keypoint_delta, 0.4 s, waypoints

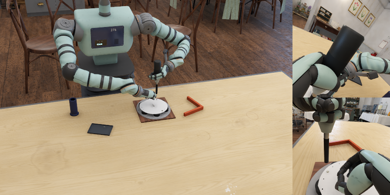R 40 990 1574, 15 77 62, 97 -1 -23, 0, tips 12 36 90, 16 42 92, 6 36 56. L 35 871 1602, -95 24 -20, -22 -5 97, 0, tips 16 -44 100, 19 -51 104, 4 -38 101. Base. Camera 1050, 1 53 85, 100 -2 0

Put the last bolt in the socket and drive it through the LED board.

R475475476490511485490509491t503496500i499504500m500500502 L499498500500503500500504500t502492496i500506498m501501499 B500499500
